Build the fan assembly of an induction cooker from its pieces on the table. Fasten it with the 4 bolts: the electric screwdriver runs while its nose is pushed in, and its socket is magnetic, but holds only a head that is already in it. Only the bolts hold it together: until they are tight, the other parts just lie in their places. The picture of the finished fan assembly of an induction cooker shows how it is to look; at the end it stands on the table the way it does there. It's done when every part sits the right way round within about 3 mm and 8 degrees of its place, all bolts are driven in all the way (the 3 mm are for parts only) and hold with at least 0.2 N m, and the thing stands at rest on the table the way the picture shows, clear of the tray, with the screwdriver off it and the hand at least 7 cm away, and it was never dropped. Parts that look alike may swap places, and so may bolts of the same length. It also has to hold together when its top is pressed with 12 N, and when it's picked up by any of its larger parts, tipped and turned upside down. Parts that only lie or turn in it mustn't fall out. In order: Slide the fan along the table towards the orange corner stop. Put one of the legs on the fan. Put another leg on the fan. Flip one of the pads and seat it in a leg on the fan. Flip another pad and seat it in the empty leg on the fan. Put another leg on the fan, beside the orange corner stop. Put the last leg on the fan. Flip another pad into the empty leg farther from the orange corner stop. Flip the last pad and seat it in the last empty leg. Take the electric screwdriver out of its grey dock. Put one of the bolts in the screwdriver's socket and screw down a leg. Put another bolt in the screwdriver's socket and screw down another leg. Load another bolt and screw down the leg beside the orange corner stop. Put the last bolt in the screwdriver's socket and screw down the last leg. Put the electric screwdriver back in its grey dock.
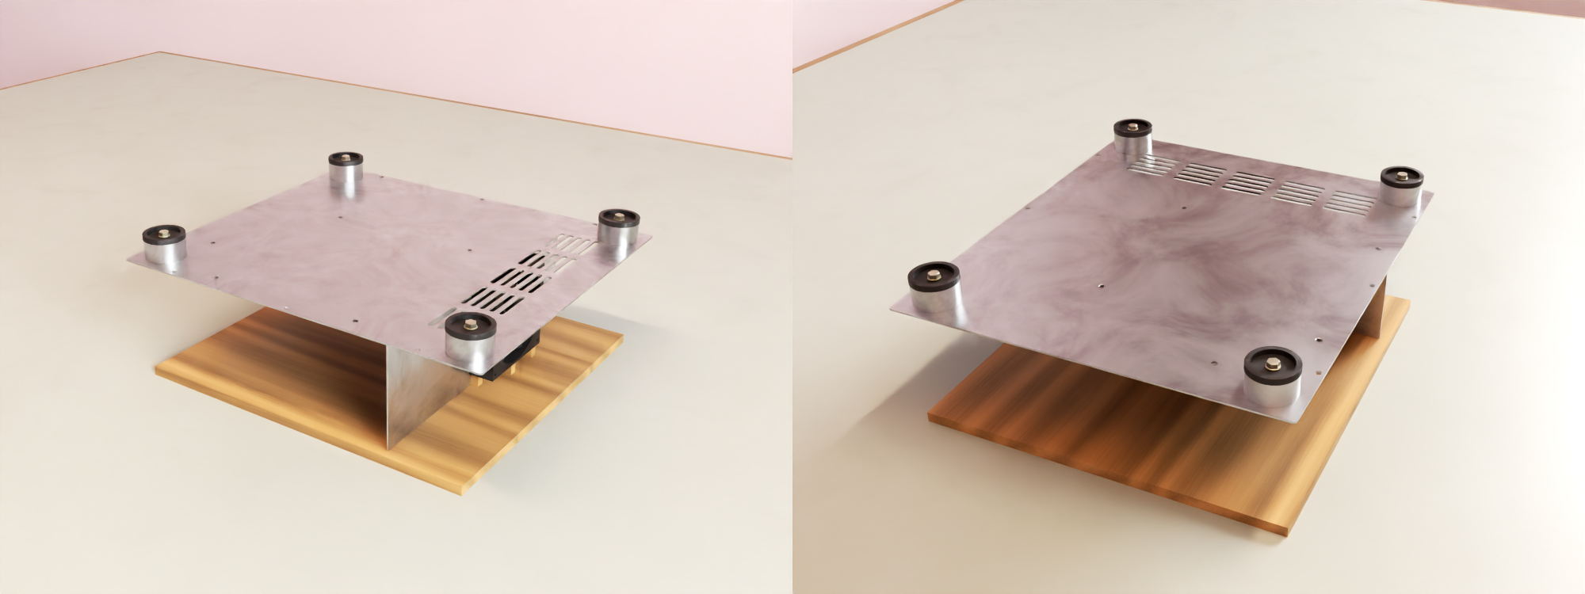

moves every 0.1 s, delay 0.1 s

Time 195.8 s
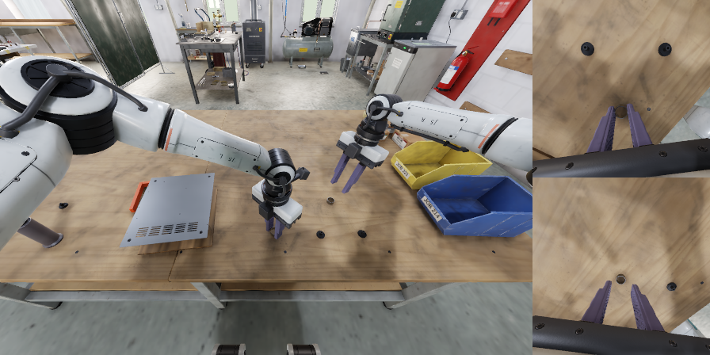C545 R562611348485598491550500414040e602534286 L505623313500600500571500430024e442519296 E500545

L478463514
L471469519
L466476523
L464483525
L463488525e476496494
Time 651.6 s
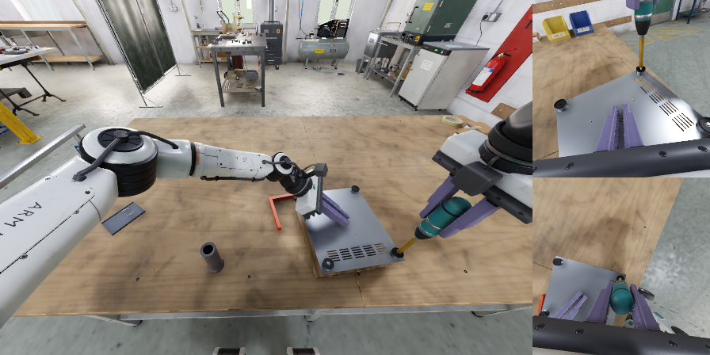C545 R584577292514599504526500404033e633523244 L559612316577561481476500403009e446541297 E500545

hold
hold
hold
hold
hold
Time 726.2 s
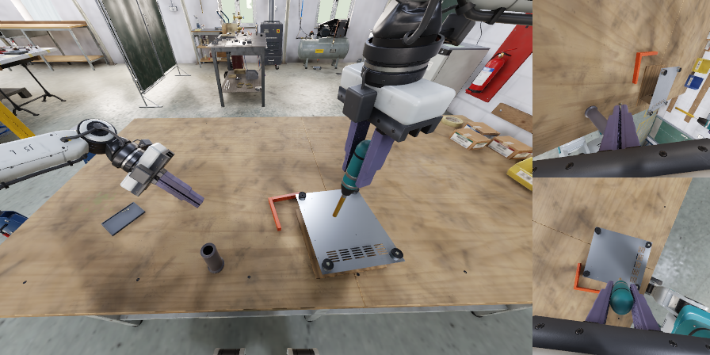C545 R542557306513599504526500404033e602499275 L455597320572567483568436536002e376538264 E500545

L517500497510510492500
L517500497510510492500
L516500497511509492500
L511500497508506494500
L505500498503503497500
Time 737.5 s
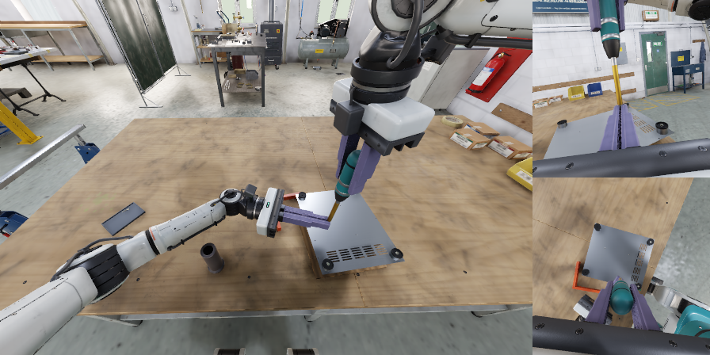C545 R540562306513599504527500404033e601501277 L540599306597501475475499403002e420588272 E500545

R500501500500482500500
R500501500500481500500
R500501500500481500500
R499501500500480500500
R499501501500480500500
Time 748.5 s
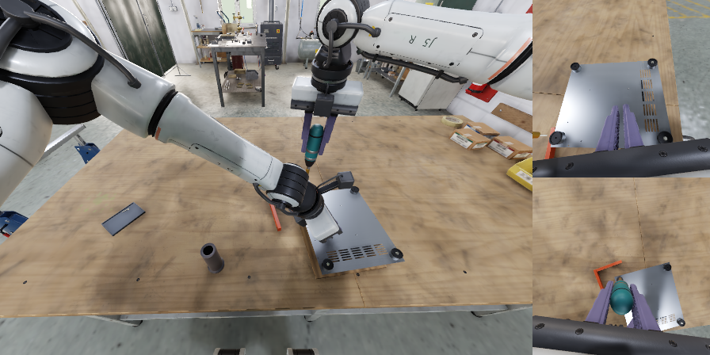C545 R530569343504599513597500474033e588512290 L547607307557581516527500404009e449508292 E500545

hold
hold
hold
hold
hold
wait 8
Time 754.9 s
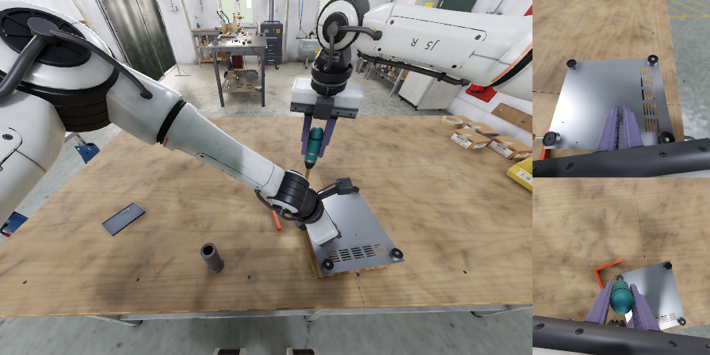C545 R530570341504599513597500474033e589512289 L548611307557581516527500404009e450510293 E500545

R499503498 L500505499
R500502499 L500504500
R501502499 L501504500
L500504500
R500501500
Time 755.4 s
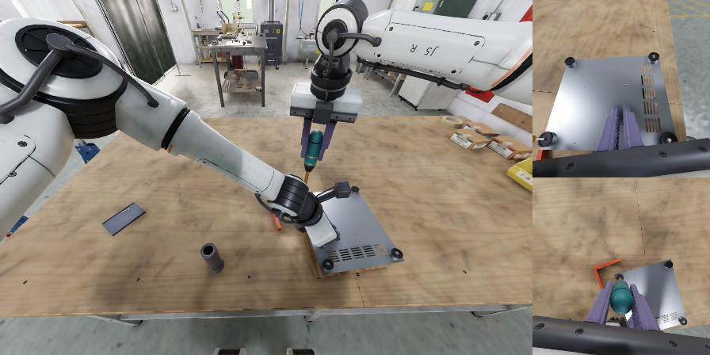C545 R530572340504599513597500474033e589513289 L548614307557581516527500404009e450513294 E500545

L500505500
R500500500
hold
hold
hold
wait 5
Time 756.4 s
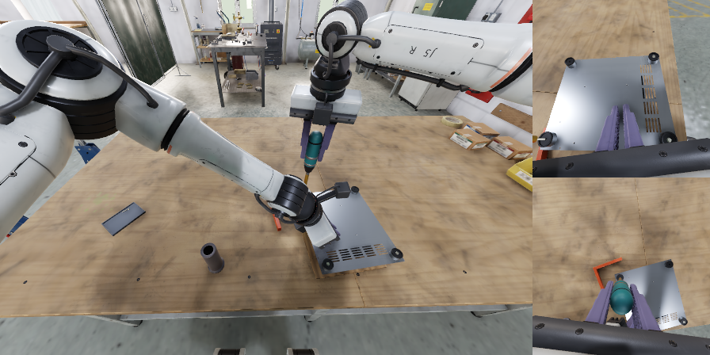C545 R530572340504599513597500474033e589513290 L548614307557580516527500404009e450513294 E500545

hold
hold
hold
hold
hold
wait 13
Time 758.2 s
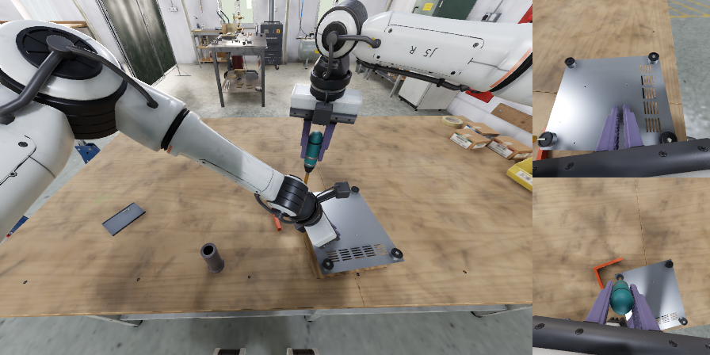C545 R530572340504599513597500474033e589513290 L548614307557580516527500404009e450513294 E500545

hold
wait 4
R500500500
R500501500
hold
R501501501
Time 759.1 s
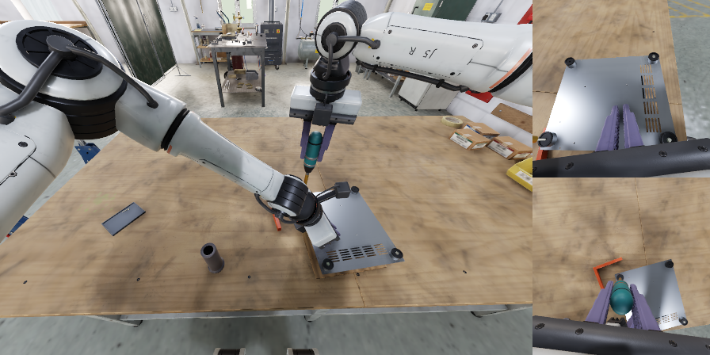C545 R530573340504599513597500474033e589513290 L548614307557580516527500404009e450513294 E500545

R501502501
R500502501
R500502501
R500502500
hold
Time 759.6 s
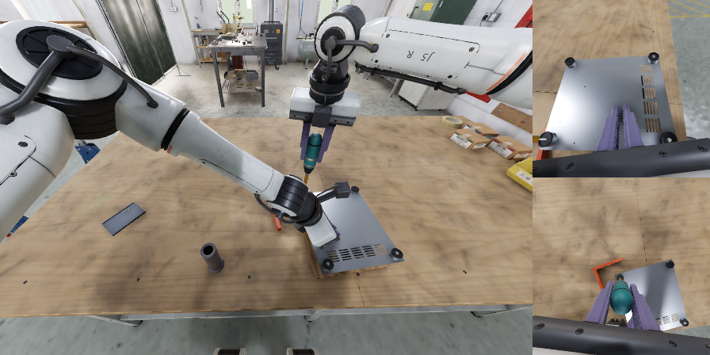C545 R530574340504599513597500474033e589514290 L548614307557580516527500404009e450513294 E500545

hold
hold
hold
hold
hold
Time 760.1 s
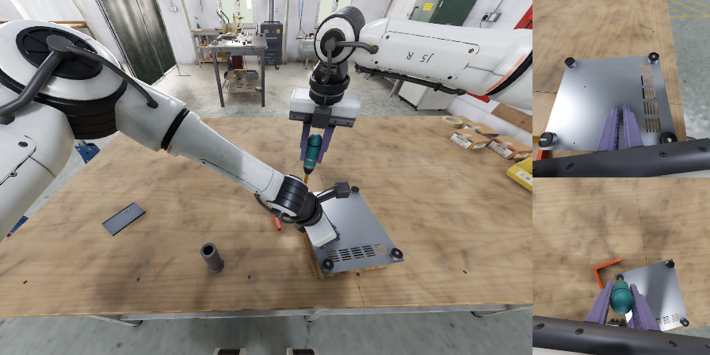C545 R530574340504599513597500474033e590514290 L548614307557580516527500404009e450513294 E500545

hold
hold
hold
hold
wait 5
R501500500
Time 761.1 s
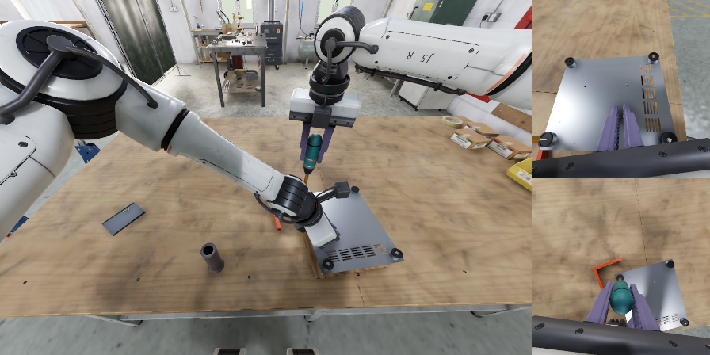C545 R530574340504599513597500474033e590514290 L548614307557580516527500404009e450513294 E500545

R501501500
R500502501
R500503501
R500503500
R501502499
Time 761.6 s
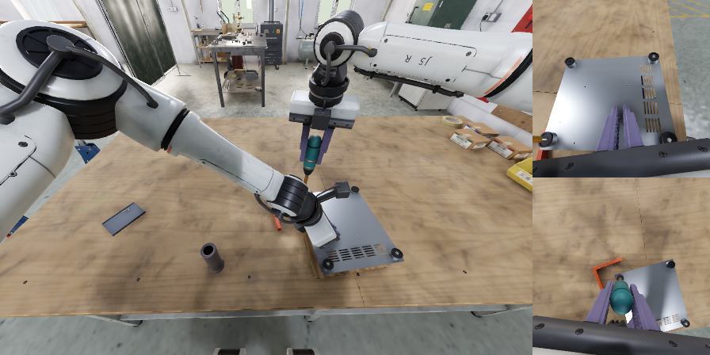C545 R530575340504599513597500474033e590515290 L548614307557580516527500404009e450513294 E500545

R501502500
hold
R500501500
R500501500
R501502501
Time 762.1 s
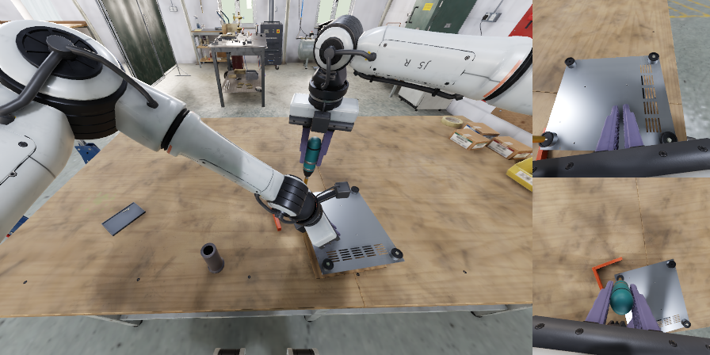C545 R530577340504599513597500474033e590515290 L548614307557580516527500404009e450513294 E500545

R501502501
hold
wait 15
R500503501
R501504501
R501504500
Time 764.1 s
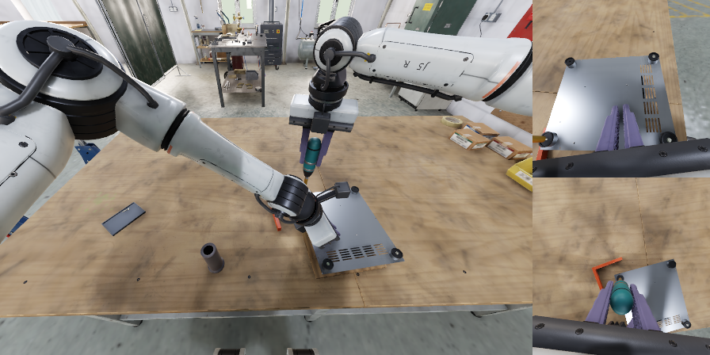C545 R530577340504599513597500474033e590516290 L548614307557580516527500404009e450513294 E500545

hold
hold
R500504501
hold
R500504500
hold
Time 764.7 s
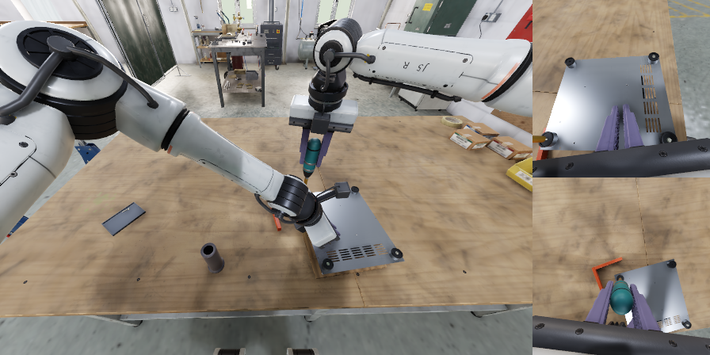C545 R530577340504599513597500474033e590516290 L548614307557580516527500404009e450513294 E500545

hold
R501504501
hold
hold
R500505500
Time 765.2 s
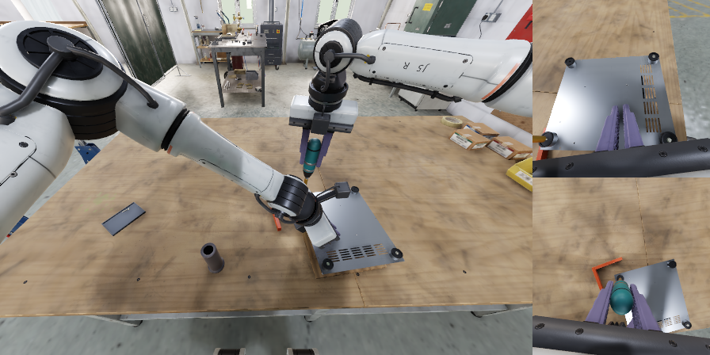C545 R530577340504599513597500474033e590516290 L548614307557580516527500404009e450513294 E500545

hold
hold
hold
hold
hold
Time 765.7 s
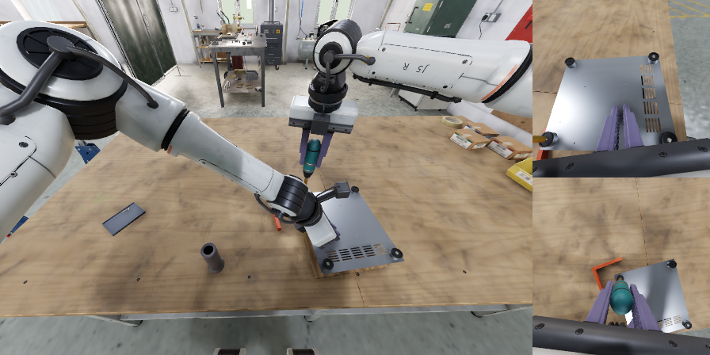C545 R530578340504599513597500474033e590516290 L548614307557580516527500404009e450513294 E500545

hold
hold
hold
hold
hold
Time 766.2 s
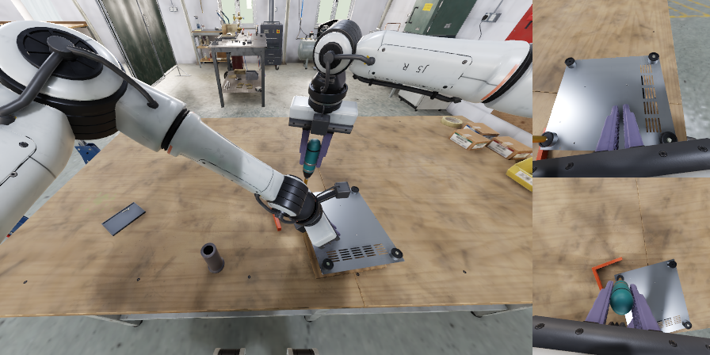C545 R530578340504599513597500474033e590516290 L548614307557580516527500404009e450513294 E500545

hold
hold
R500504501
hold
R500504500
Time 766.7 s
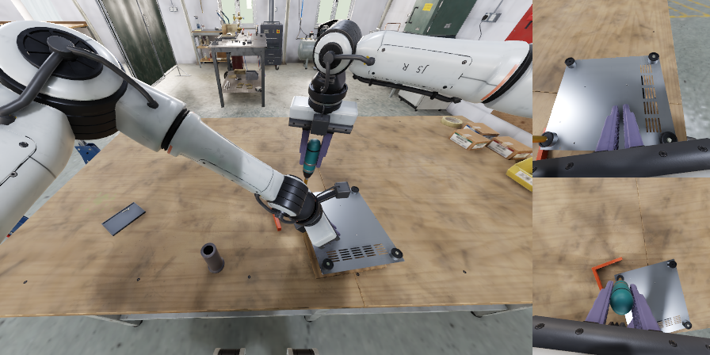C545 R530578340504599513597500474033e590516290 L548614307557580516527500404009e450513294 E500545

hold
hold
R500504501
hold
hold
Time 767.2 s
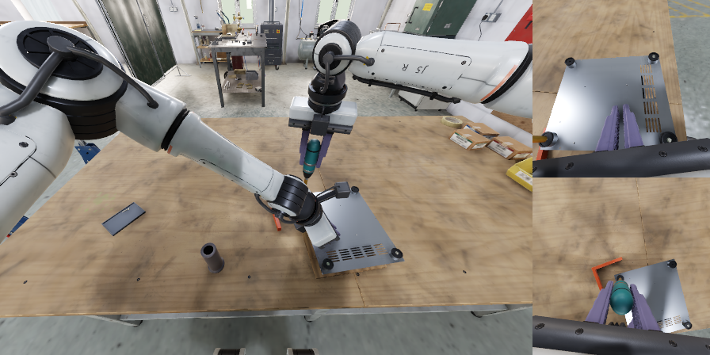C545 R530578340504599513597500474033e590516290 L548614307557580516527500404009e450513294 E500545

hold
hold
R500504500
hold
R500504501
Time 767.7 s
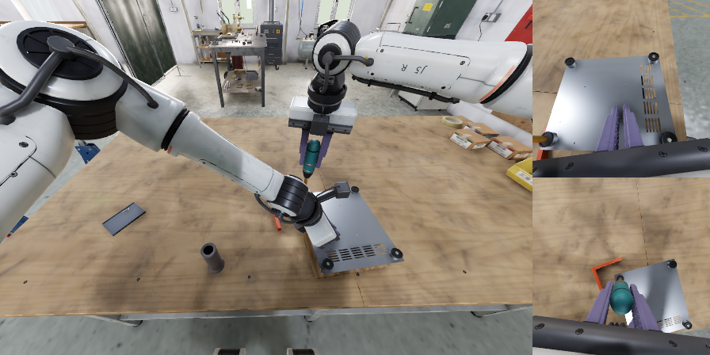C545 R530578340504599513597500474033e590516290 L548614307557580516527500404009e450513294 E500545

hold
R500504501
hold
hold
R501504500
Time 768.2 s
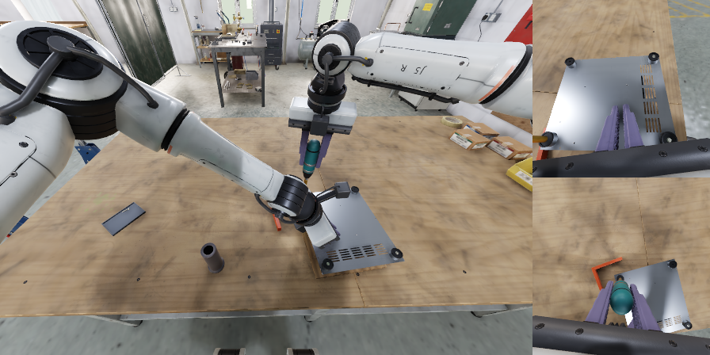C545 R530578340504599513597500474033e590516290 L548614307557580516527500404009e450513294 E500545

hold
R500504500
R500505500
hold
hold
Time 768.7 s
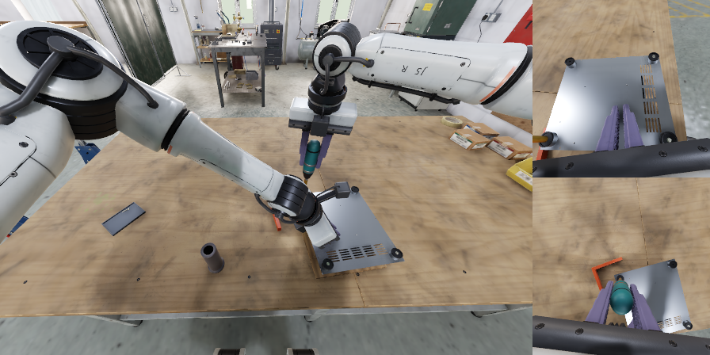C545 R530579340504599513597500474033e590516290 L548614307557580516527500404009e450513294 E500545

hold
hold
hold
hold
hold
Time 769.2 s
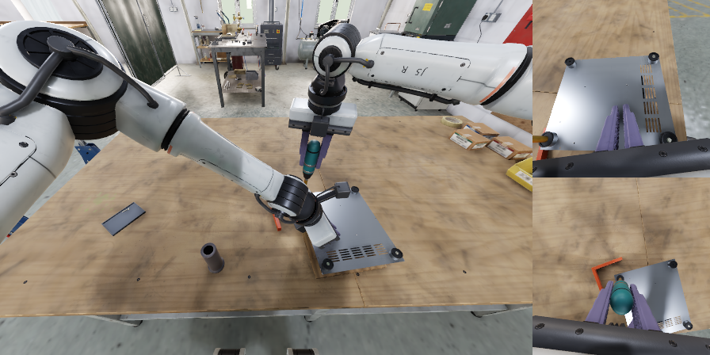C545 R530579340504599513597500474033e590516290 L548614307557580516527500404009e450513294 E500545

hold
R500504501
hold
R500504500
hold
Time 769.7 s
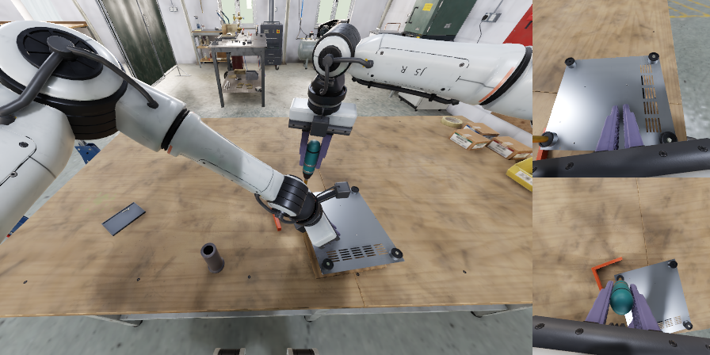C545 R530579340504599513597500474033e590517290 L548614307557580516527500404009e450513294 E500545

R500504500
hold
hold
hold
hold
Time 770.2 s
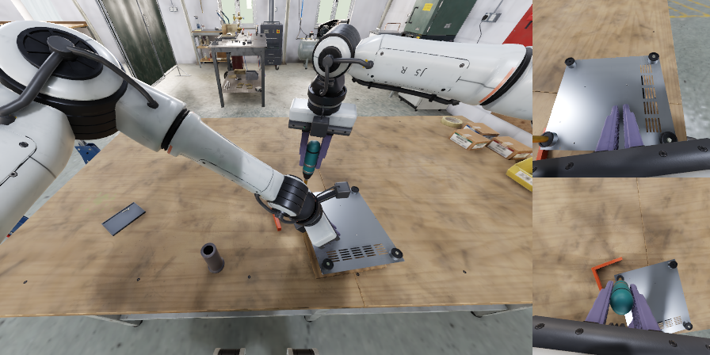C545 R530579340504599513597500474033e590517290 L548614307557580516527500404009e450513294 E500545

hold
R500505500
hold
hold
hold
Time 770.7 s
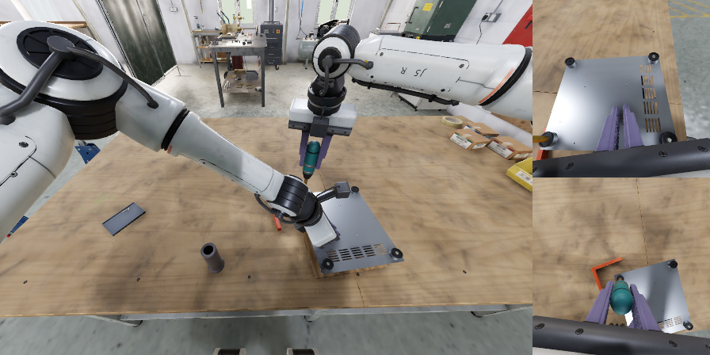C545 R530579340504599514597500474033e590517290 L548614307557580516527500404009e450513294 E500545

hold
R501505500
hold
R500505500
hold
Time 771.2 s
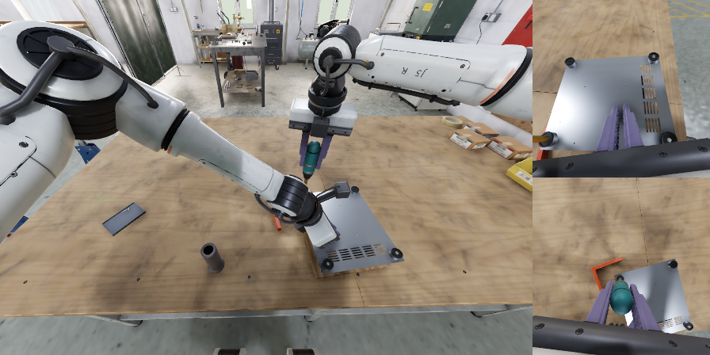C545 R530579340503599514597500474033e591517290 L548614307557580516527500404009e450513294 E500545

hold
hold
hold
hold
hold
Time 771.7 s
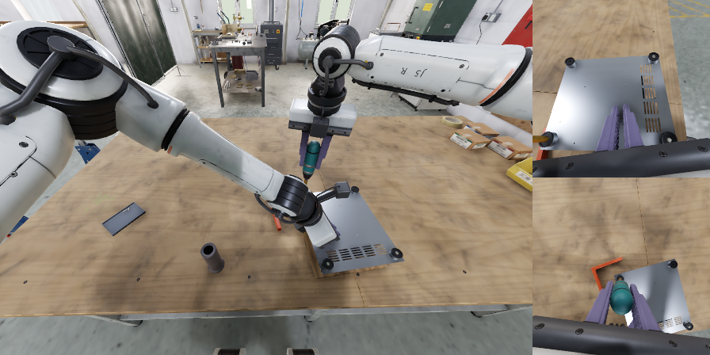C545 R530579340504599514597500474033e590517290 L548614307557580516527500404009e450513294 E500545

hold
hold
hold
hold
hold
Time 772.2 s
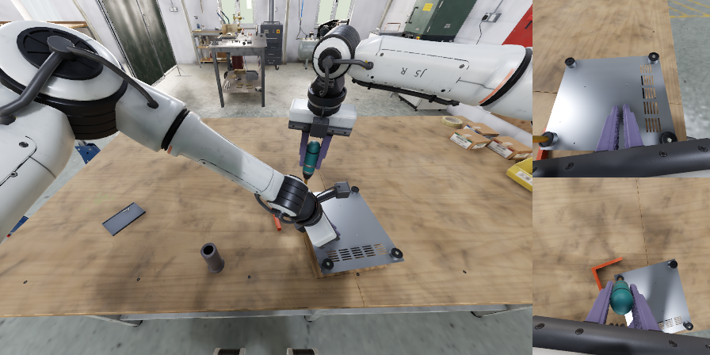C545 R530579340504599514597500474033e590517290 L548614307557580516527500404009e450513294 E500545

hold
hold
hold
hold
hold
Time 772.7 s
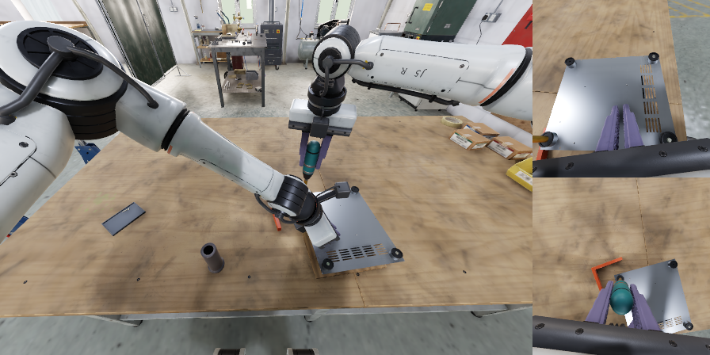C545 R530579340504599514597500474033e590517290 L548614307557580516527500404009e450513294 E500545

hold
hold
hold
hold
hold
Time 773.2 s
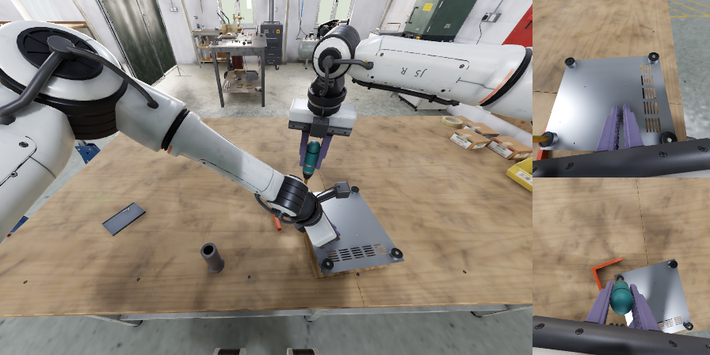C545 R530579340504599514597500474033e590517290 L548614307557580516527500404009e450513294 E500545

hold
hold
hold
hold
hold
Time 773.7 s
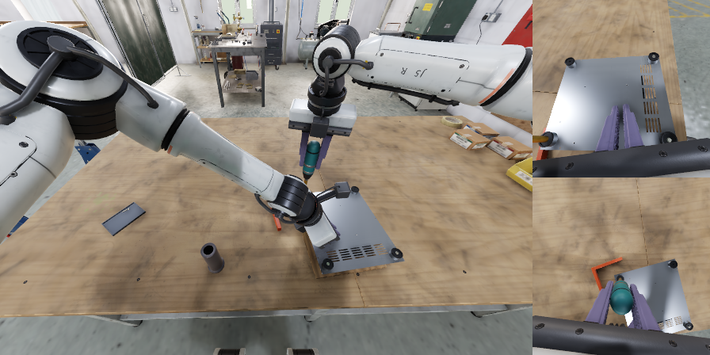C545 R530579340504599514597500474033e590517290 L548614307557580516527500404009e450513294 E500545

hold
hold
hold
hold
hold
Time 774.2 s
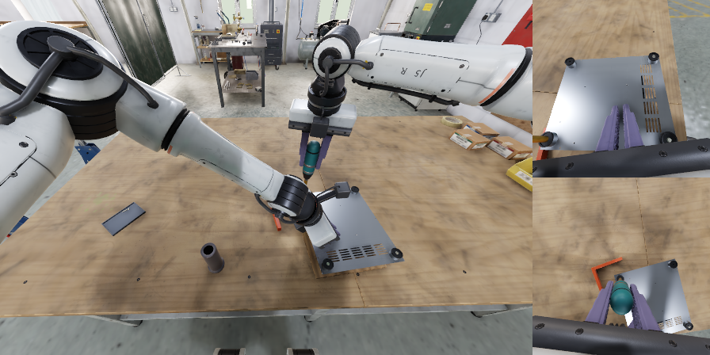C545 R530579340504599514597500474033e590517290 L548614307557580516527500404009e450513294 E500545

hold
hold
hold
hold
hold
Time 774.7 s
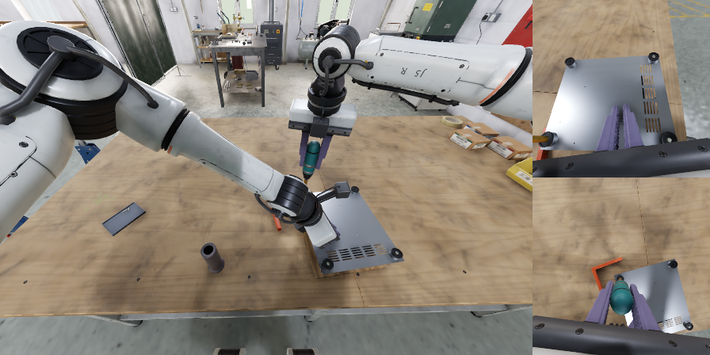C545 R530579340504599514597500474033e590517290 L548614307557580516527500404009e450513294 E500545

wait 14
R500504500
R500502500
R500500500
R500499500
R501497500
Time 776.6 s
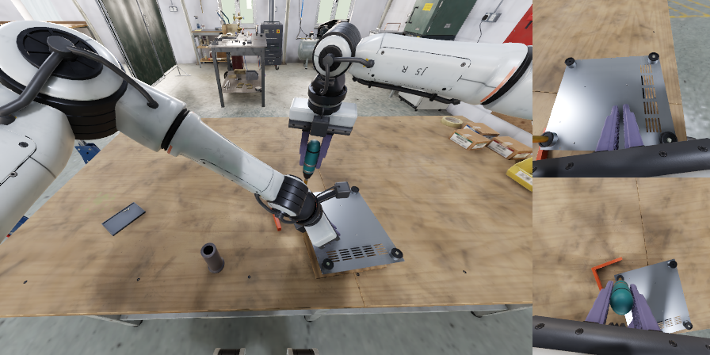C545 R530578340504599514597500474033e590516290 L548614307557580516527500404009e450513294 E500545

R501494500
R500488500e498491498
R500486500
R500489501
R500492501 L500504500
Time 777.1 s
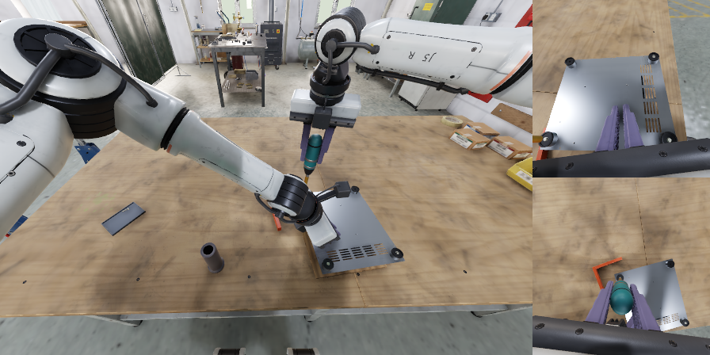C545 R530574340504599513597500474033e590513289 L548613307557580516527500404009e450513294 E500545

R501491500 L500501500
R502488495 L499496500
R505483485 L499488499
R508481474 L495479500500500500491
R511483466 L485474503500500501500
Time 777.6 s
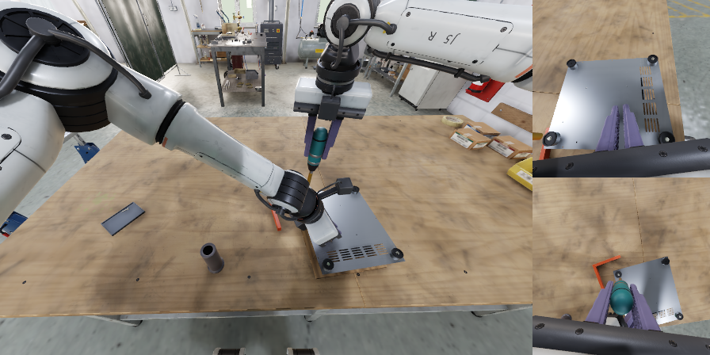C545 R531567335504599513597500474033e591511287 L547610307557581516527500404009e450510293 E500545

R512486461 L472475505499500502500e476474492
R513488459 L460484507498499503500
R513489462 L451494509498498504500
R511490467 L447501508497498505500
R508491473 L447504508496498505500
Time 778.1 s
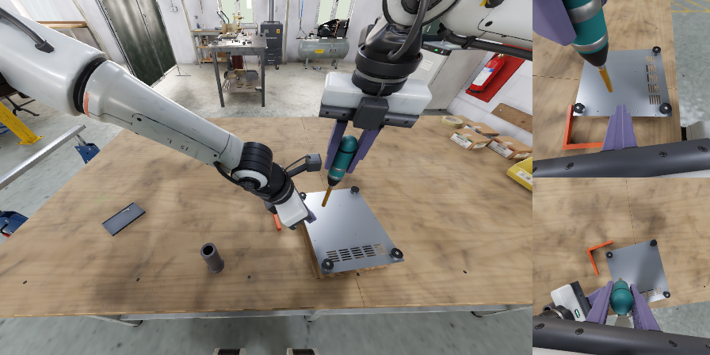C545 R538560315503599514597500474033e604508279 L527601311552584515529499404000e434501290 E500545

R506494482 L447504508496498505500
R504497490e504496494 L448505509497498506500e462505490
R501498496 L448506509497497506500
L448507509497497506500
L447508509497498506500e462517488
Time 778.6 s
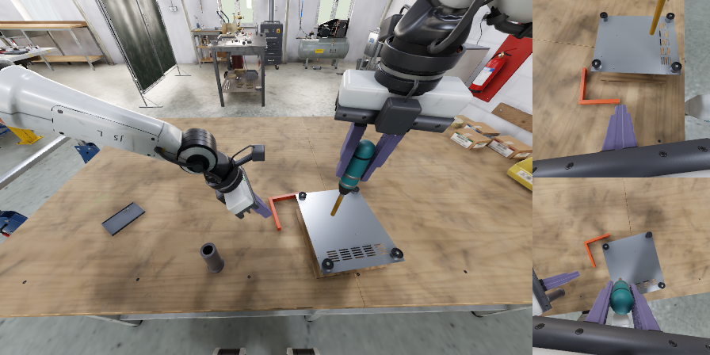C545 R541558308504599513597500474033e608506275 L498603316543589512534496406000e410503285 E500545

L447508509497498506500e462520486
L448507509497497506500e466519484
L448507508497497507500
L448508509498497507500e474516483
L448508510498497506500
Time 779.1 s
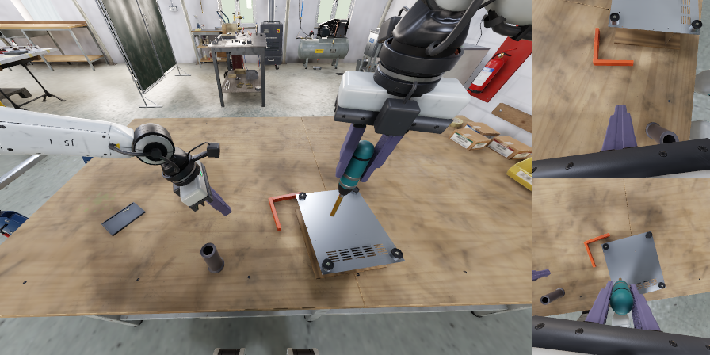C545 R541558308504599513597500474033e608506275 L468607320533594509539495408000e391513276 E500545

L448507511497497506500
L449506511497497506500
L449506510498497506500e486511487
L449507508498497506500
L448507507498497506500
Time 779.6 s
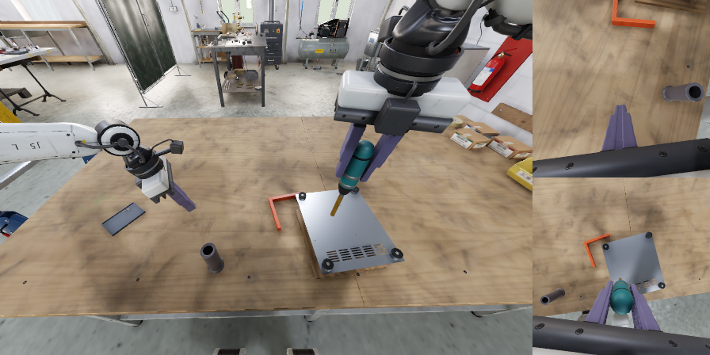C545 R541558308504599513597500474033e608506275 L440611326522597506544495411000e380520267 E500545

L448506508498497507500
L448506508498497507500
L449506509498497506500
L448506509498497506500e496510496
L447506508498498506500
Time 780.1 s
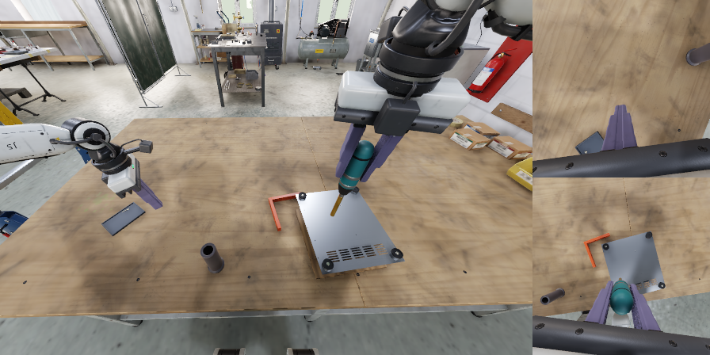C545 R541558308504599513597500474033e608506275 L411614330511599503550497413000e375523262 E500545

L448507507498497506500
L448506507499497507500
L448505507499498506500
L450503509499498505500
L455504509
